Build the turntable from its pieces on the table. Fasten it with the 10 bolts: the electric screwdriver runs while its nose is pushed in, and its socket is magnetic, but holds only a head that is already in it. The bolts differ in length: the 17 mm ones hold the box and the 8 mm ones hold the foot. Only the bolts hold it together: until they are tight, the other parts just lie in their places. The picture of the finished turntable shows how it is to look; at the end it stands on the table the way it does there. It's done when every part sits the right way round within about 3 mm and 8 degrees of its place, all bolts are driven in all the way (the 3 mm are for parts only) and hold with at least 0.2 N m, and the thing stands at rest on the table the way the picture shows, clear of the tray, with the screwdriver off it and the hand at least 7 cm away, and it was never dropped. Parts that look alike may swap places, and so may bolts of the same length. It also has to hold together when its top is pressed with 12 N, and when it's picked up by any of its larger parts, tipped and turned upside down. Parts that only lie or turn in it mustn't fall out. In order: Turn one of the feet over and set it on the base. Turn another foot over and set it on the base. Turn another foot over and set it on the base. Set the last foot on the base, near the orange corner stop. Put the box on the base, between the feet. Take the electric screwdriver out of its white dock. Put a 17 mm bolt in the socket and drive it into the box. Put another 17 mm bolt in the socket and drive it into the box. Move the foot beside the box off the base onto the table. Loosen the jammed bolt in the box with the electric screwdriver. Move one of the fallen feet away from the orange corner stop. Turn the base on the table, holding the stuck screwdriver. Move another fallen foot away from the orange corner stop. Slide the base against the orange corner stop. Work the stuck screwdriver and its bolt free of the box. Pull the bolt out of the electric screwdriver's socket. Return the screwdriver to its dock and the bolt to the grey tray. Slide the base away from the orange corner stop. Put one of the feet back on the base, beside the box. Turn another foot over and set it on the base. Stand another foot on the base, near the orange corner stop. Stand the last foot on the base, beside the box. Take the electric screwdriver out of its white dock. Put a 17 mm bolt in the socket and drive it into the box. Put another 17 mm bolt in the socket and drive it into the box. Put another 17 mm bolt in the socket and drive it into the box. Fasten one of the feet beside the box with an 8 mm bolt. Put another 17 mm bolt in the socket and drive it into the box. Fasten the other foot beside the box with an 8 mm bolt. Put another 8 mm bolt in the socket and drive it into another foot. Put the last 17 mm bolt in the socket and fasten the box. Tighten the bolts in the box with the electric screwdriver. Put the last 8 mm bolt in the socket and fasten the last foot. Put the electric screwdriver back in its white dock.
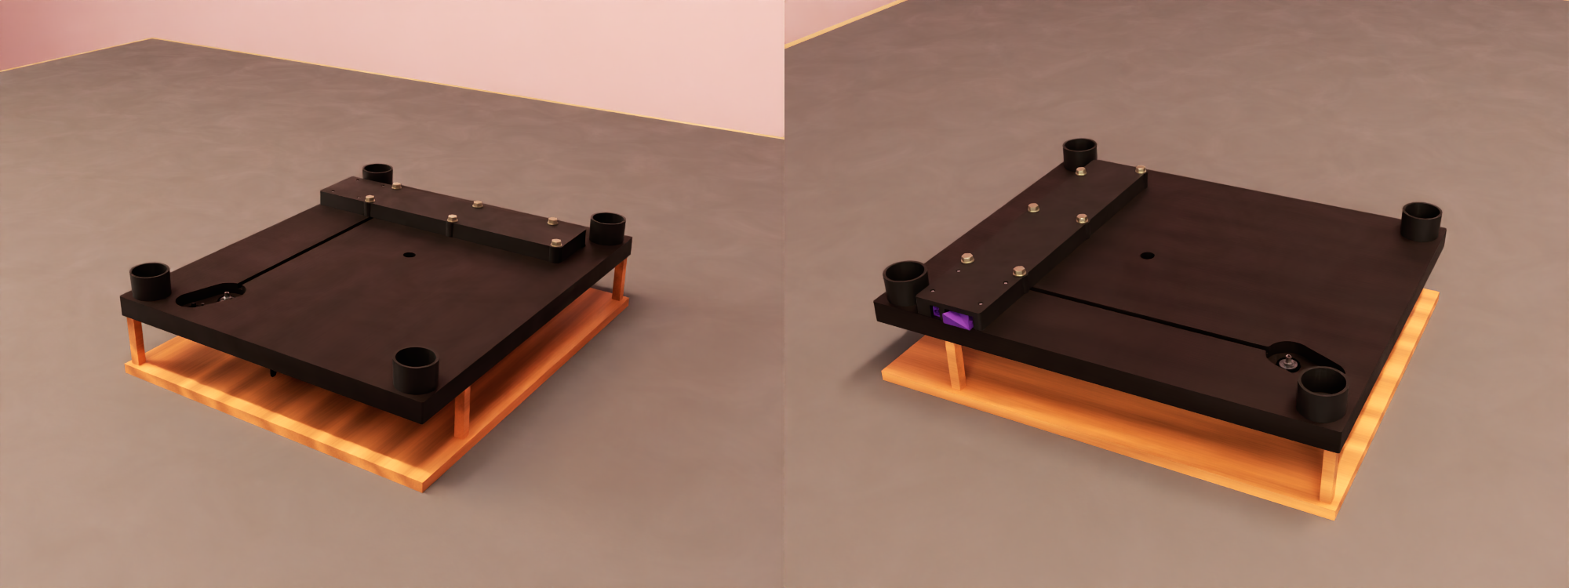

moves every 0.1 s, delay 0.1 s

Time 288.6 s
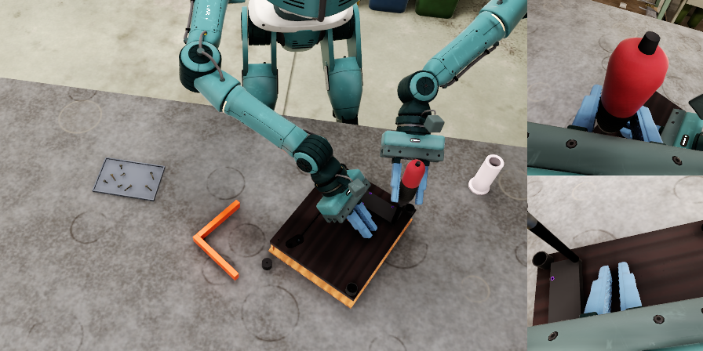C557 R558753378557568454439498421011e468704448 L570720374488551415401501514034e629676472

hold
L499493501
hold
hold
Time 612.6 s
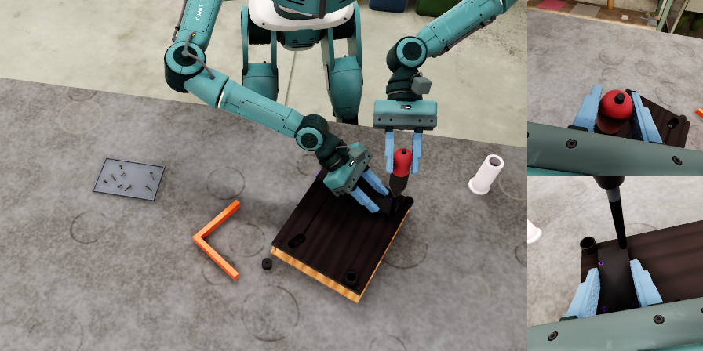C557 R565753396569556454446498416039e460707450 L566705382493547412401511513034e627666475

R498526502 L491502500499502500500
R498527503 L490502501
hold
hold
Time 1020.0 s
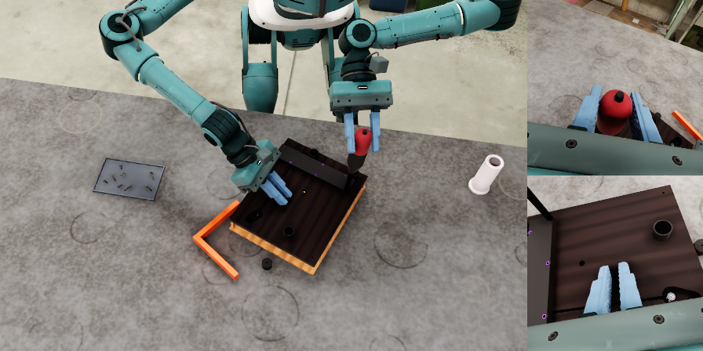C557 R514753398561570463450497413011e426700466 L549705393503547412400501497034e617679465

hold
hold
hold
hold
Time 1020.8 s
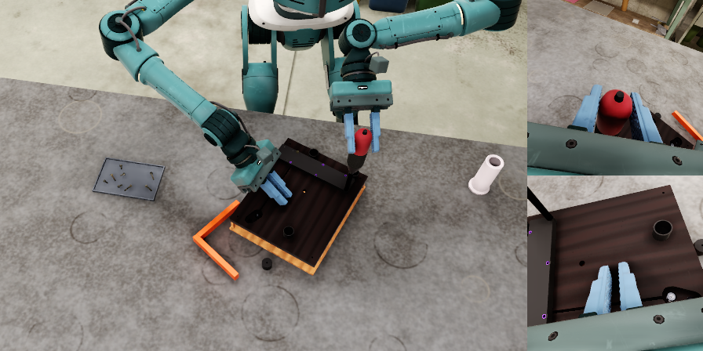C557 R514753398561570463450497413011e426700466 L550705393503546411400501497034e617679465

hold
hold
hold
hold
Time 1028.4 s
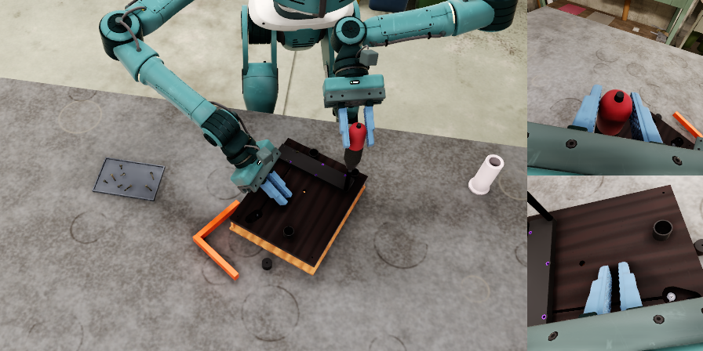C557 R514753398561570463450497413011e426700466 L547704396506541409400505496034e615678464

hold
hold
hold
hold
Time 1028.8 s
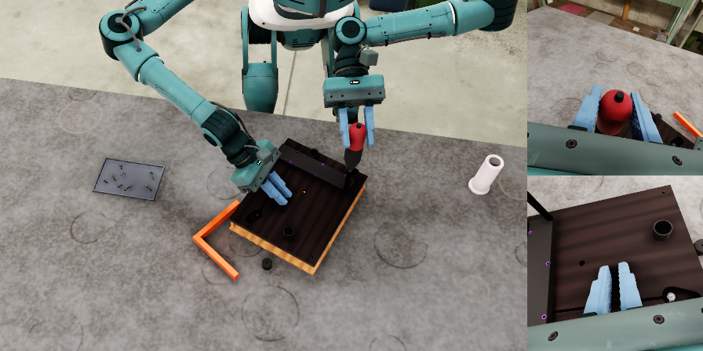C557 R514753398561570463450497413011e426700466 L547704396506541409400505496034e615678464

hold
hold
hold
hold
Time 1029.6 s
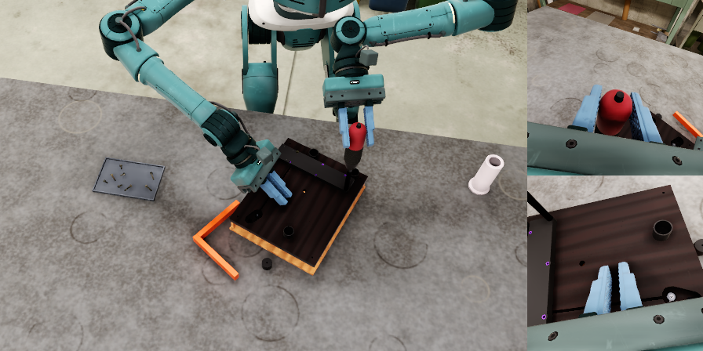C557 R514753398561570463450497413011e426700466 L547704397506541409400505496034e615678464

L494503506
L494503506501501498500
hold
hold
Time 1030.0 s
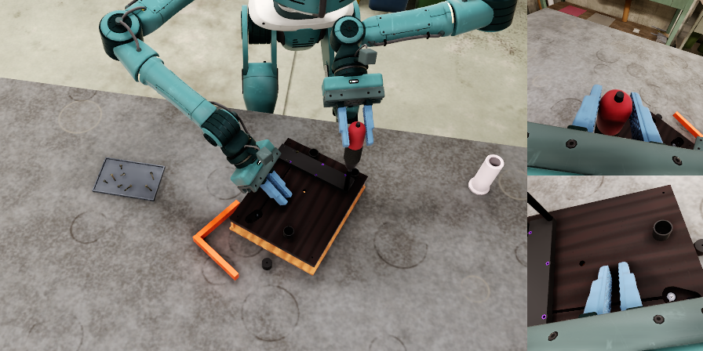C557 R514753398561570463450497413011e426700466 L547704397506540409400505495034e615678464

hold
hold
hold
hold
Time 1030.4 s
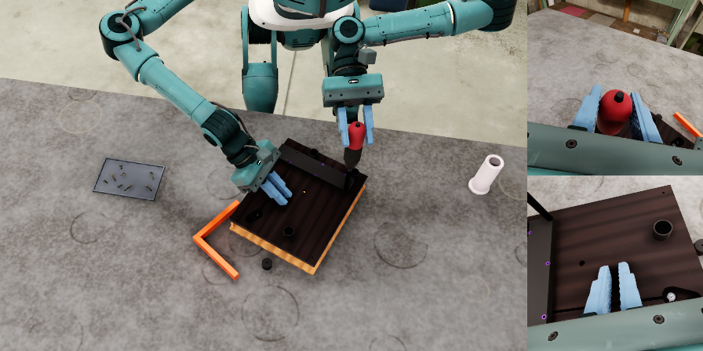C557 R514753398561570463450497413011e426700466 L547704397506540409400505495034e615678464

hold
hold
hold
hold
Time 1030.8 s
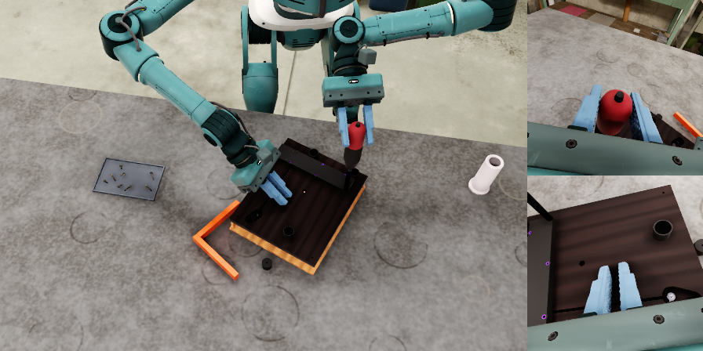C557 R514753398561570463450497413011e426700466 L547704397506540409400505495034e614678464

hold
hold
hold
hold
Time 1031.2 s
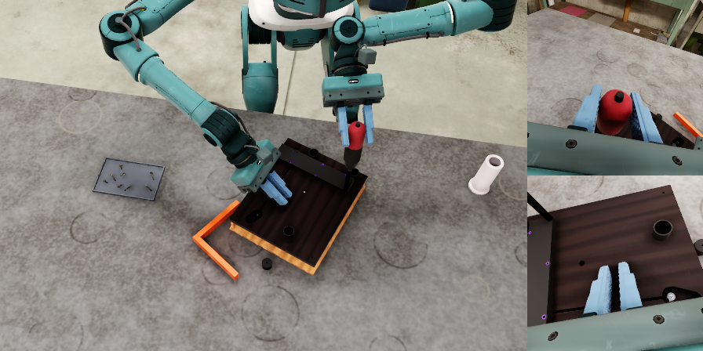C557 R514753398561570463450497413011e426700466 L547704397506540409400505495034e614678464

hold
hold
hold
hold
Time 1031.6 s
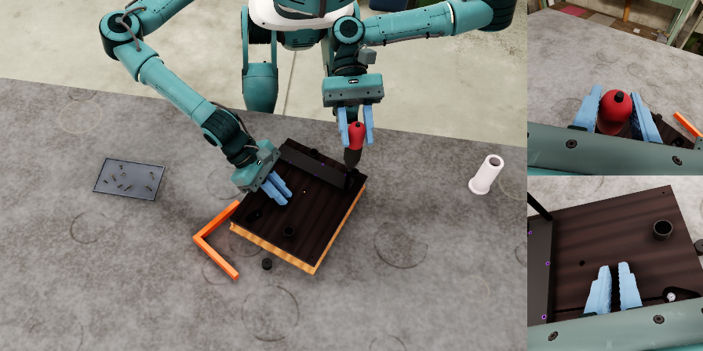C557 R514753398561570463450497413011e426700466 L547704397506540409400505495034e614678464

hold
hold
hold
hold
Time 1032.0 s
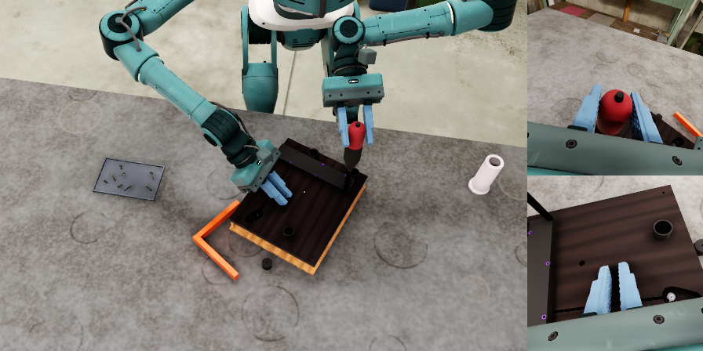C557 R514753398561570463450497413011e426700466 L547704397506540409400505495034e614678464

hold
hold
hold
hold
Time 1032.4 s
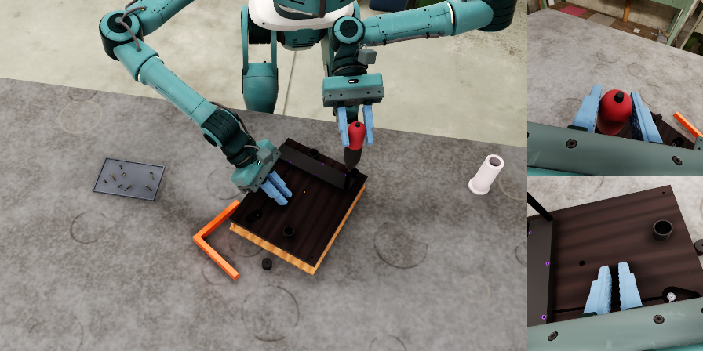C557 R514753398561570463450497413011e426700466 L547704397506540409400505495034e614678464

hold
hold
hold
hold
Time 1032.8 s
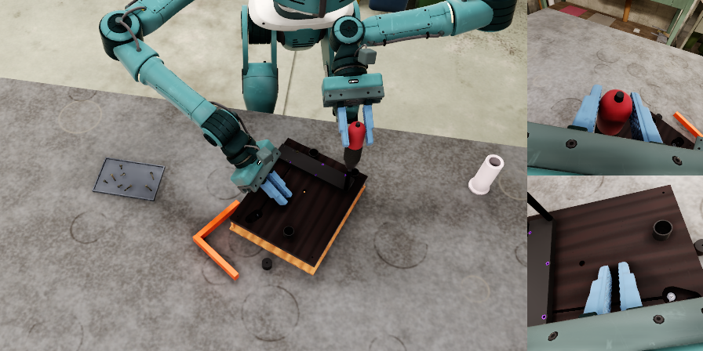C557 R514753398561570463450497413011e426700466 L547704397507540409400505495034e614678464

hold
hold
hold
hold
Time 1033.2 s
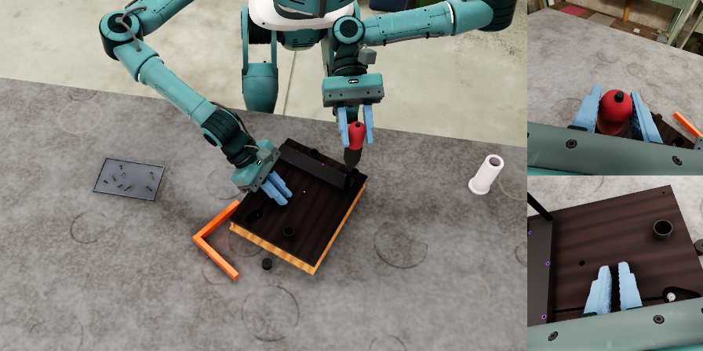C557 R514753398561570463450497413011e426700466 L547704397507540409400505495034e614678464

hold
hold
hold
hold
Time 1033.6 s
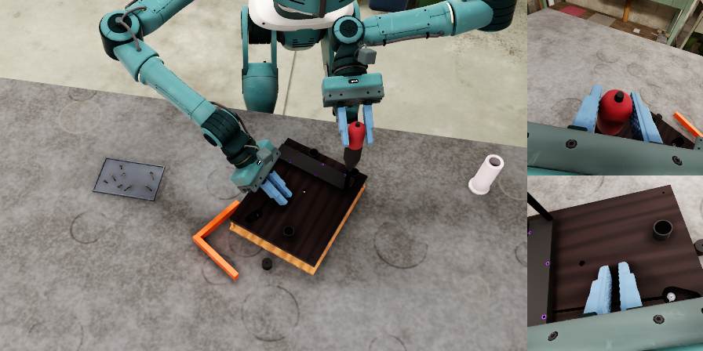C557 R514753398561570463450497413011e426700466 L547704397506540409400505495034e614678464

hold
hold
hold
hold
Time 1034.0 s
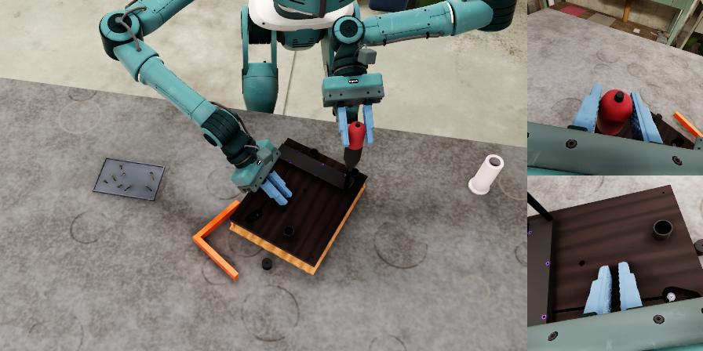C557 R514753398561570463450497413011e426700466 L547704397506540409400505495034e614678464

hold
hold
hold
hold
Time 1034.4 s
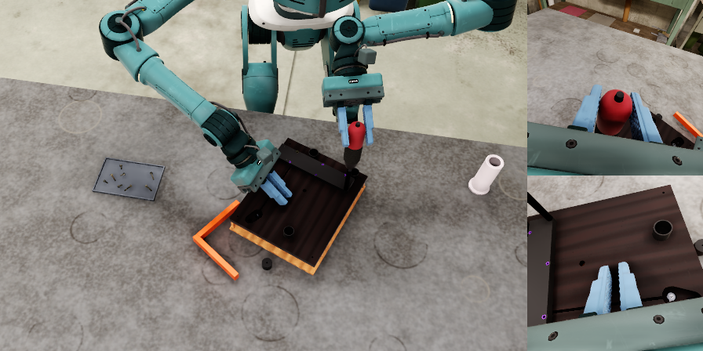C557 R514753398561570463450497413011e426700466 L547704397506540409400505495034e614678464

hold
hold
hold
hold
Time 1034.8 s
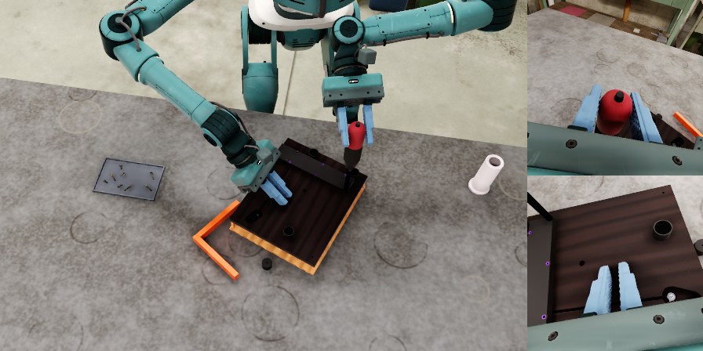C557 R514753398561570463450497413011e426700466 L547704397506540409400505495034e614678464

hold
hold
hold
hold
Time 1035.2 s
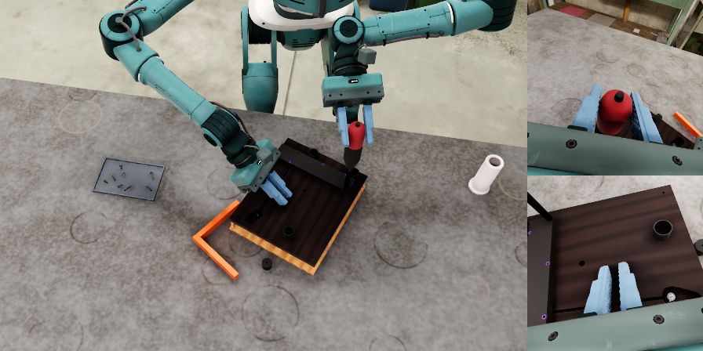C557 R514753398561570463451497413011e426700466 L547704397506540409400505495034e614678464

hold
hold
hold
hold
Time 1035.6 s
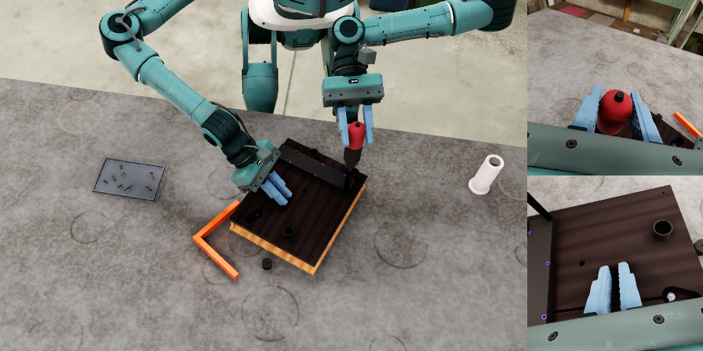C557 R514753398561570463451497413011e426700466 L547704397506540409400505495034e614678464

hold
hold
hold
hold
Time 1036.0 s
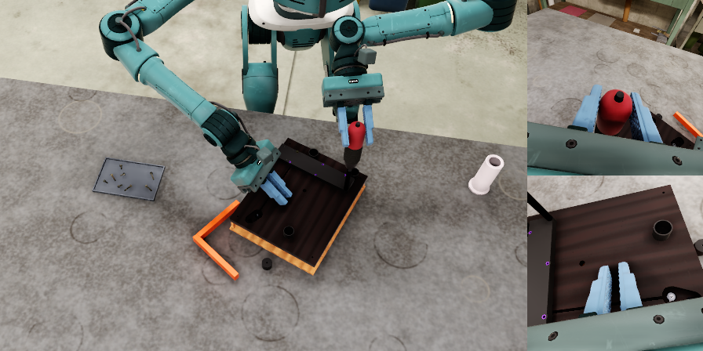C557 R514753398561570463451497413011e426700466 L547704397506540409400505495034e614678464

hold
hold
hold
hold
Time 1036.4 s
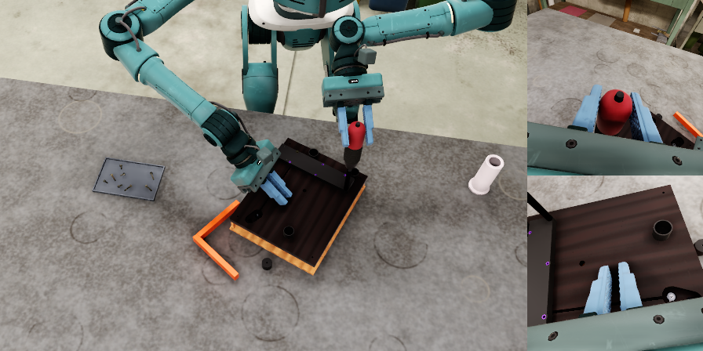C557 R514753398561570463451497413011e426700466 L547704397506540409400505495034e614678464

hold
hold
hold
hold
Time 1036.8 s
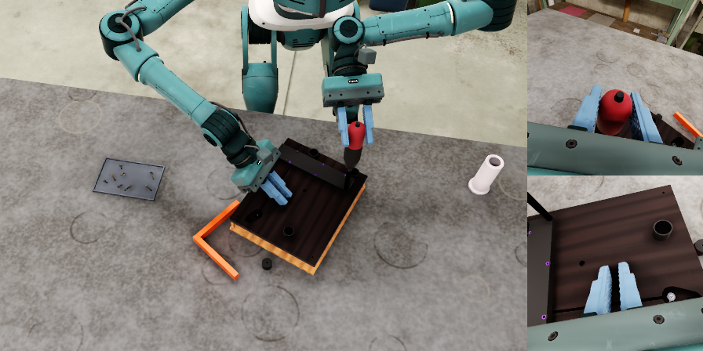C557 R514753398561570463451497413011e426700466 L547704397506540409400505495034e614678464

hold
hold
hold
hold
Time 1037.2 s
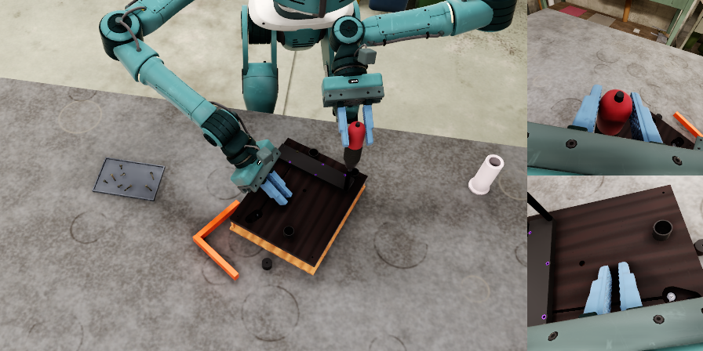C557 R514753398561570463451497413011e426700466 L547704397506540409400505495034e614678464

hold
hold
hold
hold
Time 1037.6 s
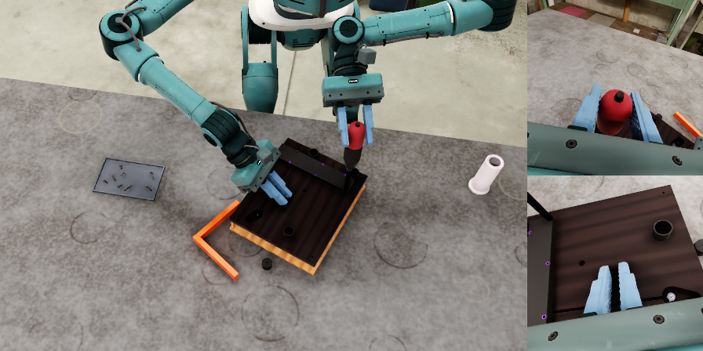C557 R514753398561570463451497413011e426700466 L547704397506540409400505495034e614678464

hold
hold
hold
hold
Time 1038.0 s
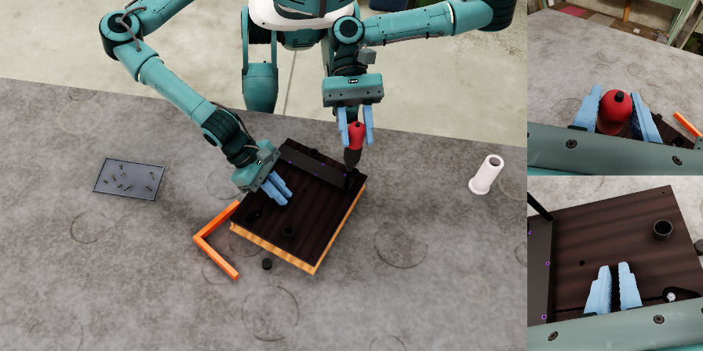C557 R514753398561570463451497413011e426700466 L547704397506540409400505495034e614678464

R496527502
hold
hold
hold
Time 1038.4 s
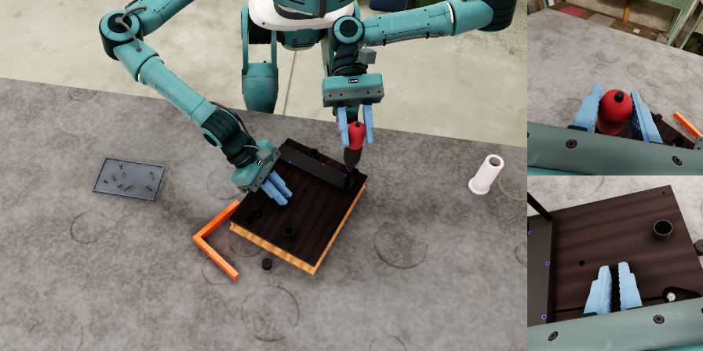C557 R514753398561570463451497413011e426700466 L547704397506540409400505495034e614678464

hold
hold
hold
hold
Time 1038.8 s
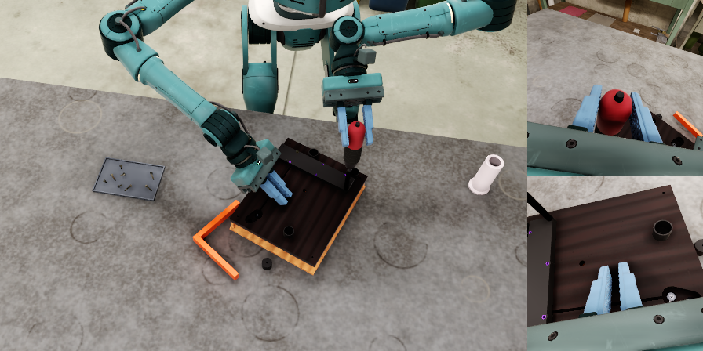C557 R514753398561570463451497413011e426700466 L547704397506540409400505495034e614678464

hold
hold
hold
hold
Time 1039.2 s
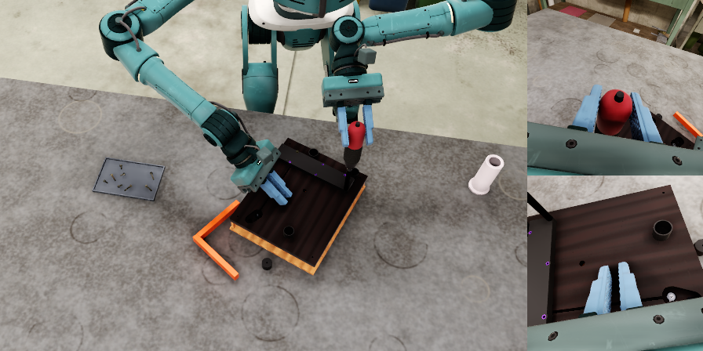C557 R514753398561570463451497413011e426700466 L547704397506540409400505495034e614678464

hold
hold
hold
hold
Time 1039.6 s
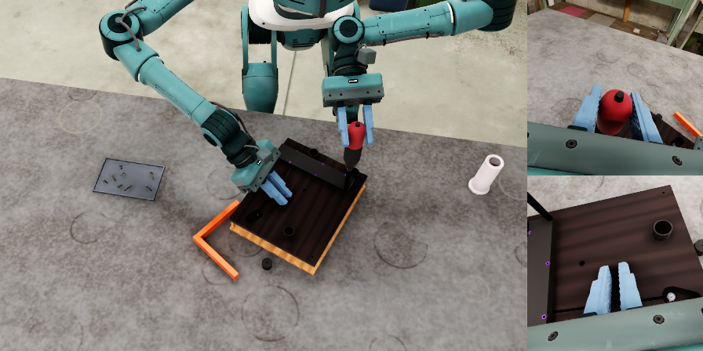C557 R514753398561570463451497413011e426700466 L547704397506540409400505495034e614678464

hold
hold
hold
hold
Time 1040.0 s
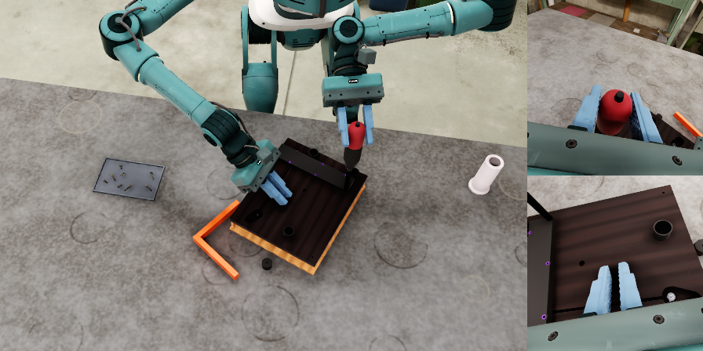C557 R514753398561570463451497413011e426700466 L547704397506540409400505495034e614678464

hold
hold
hold
hold
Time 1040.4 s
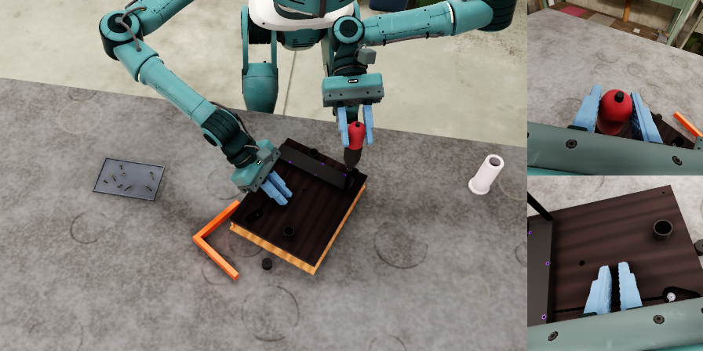C557 R514753398561570463451497413011e426700466 L547704397506540409400505495034e614678464

hold
hold
hold
hold
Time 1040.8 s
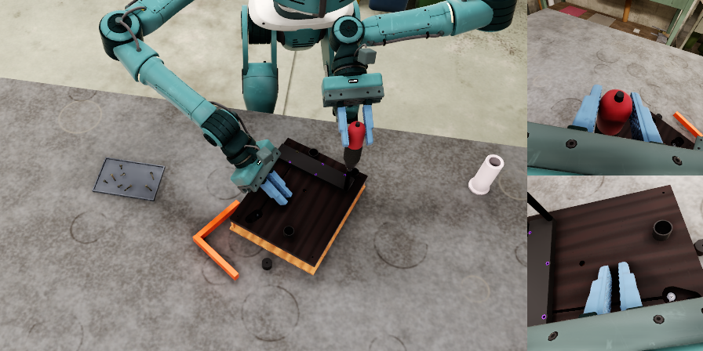C557 R514753398561570463451497413011e426700466 L547704397506540409400505495034e614678464

hold
hold
hold
hold
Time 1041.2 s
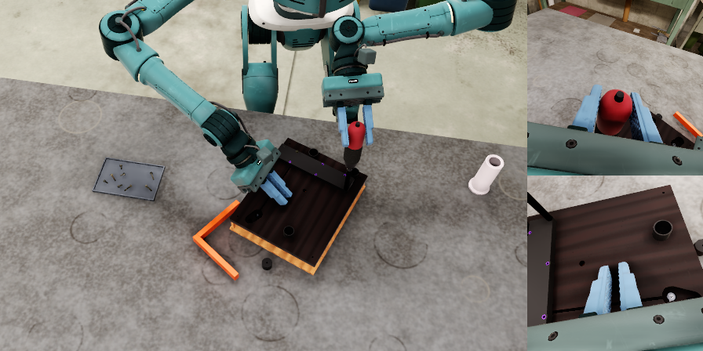C557 R514753398561570463451497413011e426700466 L547704397506540409400505495034e614678464

hold
hold
hold
hold
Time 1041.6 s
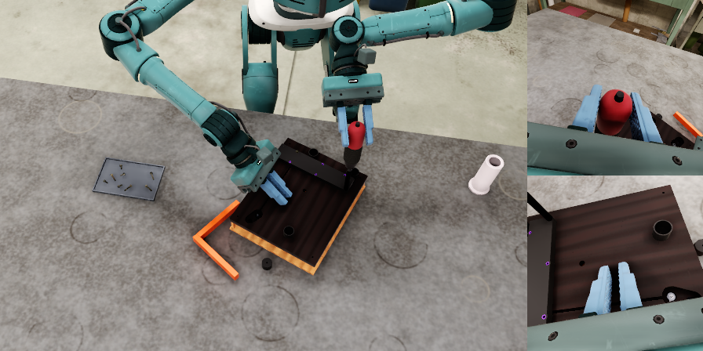C557 R514753398561570463451497413011e426700466 L547704397506540409400505495034e614678464

hold
hold
L494503505501501498500
hold
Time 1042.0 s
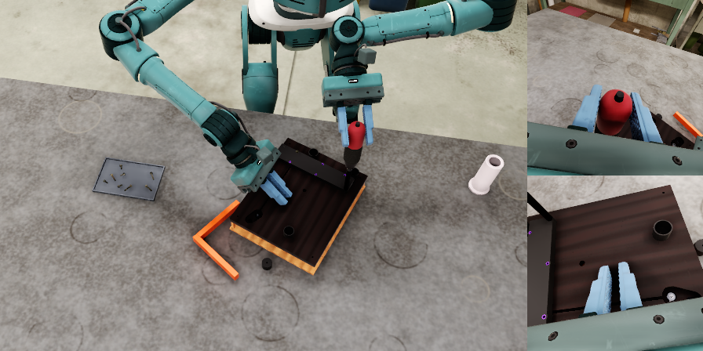C557 R514753398561570463451497413011e426700466 L547704397506540409400505495034e614678464

L493503505
L493503505501501497500
L493503506
hold
